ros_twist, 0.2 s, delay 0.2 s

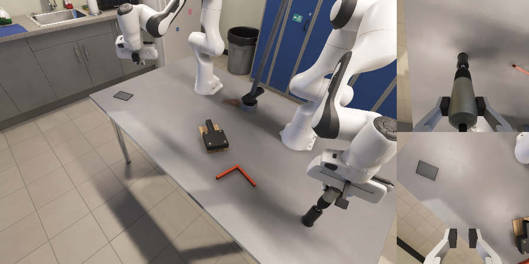R 502 -421 331, -18 -19 -97, -71 71 0, 17. L 447 615 234, 3 1 -100, 25 -97 0, 36. Camera 1023 556 841, -51 -51 -69, -72 69 2

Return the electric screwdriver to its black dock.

right_twist: {linear: {x: 0.000, y: 0.000, z: 0.000}, angular: {x: 0.00, y: 0.00, z: 0.00}}
right_gripper: {position: 0.017}
left_twist: {linear: {x: 0.001, y: -0.001, z: -0.006}, angular: {x: 0.00, y: 0.00, z: 0.00}}
left_gripper: {position: 0.000}
